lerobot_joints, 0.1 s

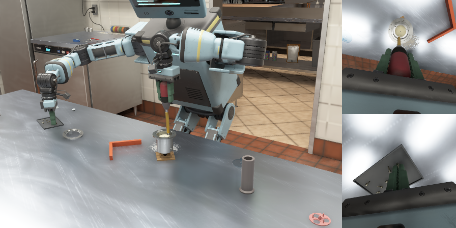R joints 100 64 -83 87 -98 79 -115, 524 -445 15, 0 0 -100, 67 75 0, 2. L joints 133 46 -89 109 105 -98 64, 465 213 234, -5 0 -100, 0 -100 0, 36. Torso joints 370. Base. Camera 1447 1013 630, -74 -58 -34, -61 79 -3
{"right_j1.pos": 100.1, "right_j2.pos": 63.6, "right_j3.pos": -82.7, "right_j4.pos": 86.8, "right_j5.pos": -98.2, "right_j6.pos": 79.3, "right_j7.pos": -114.7, "right_grip.pos": 2, "left_j1.pos": 133.3, "left_j2.pos": 46.4, "left_j3.pos": -89.5, "left_j4.pos": 109.5, "left_j5.pos": 104.9, "left_j6.pos": -98.4, "left_j7.pos": 64.2, "left_grip.pos": 32, "t1.pos": 369.5, "forward.pos": 0.0, "left.pos": 0.0, "turn_left.pos": 0.0}

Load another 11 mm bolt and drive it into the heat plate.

{"right_j1.pos": 100.0, "right_j2.pos": 63.6, "right_j3.pos": -82.8, "right_j4.pos": 86.7, "right_j5.pos": -98.2, "right_j6.pos": 79.3, "right_j7.pos": -114.7, "right_grip.pos": 0, "left_j1.pos": 133.2, "left_j2.pos": 46.3, "left_j3.pos": -89.5, "left_j4.pos": 109.0, "left_j5.pos": 105.1, "left_j6.pos": -98.5, "left_j7.pos": 63.9, "left_grip.pos": 23, "t1.pos": 369.4, "forward.pos": -0.1, "left.pos": 0.2, "turn_left.pos": 0.0}
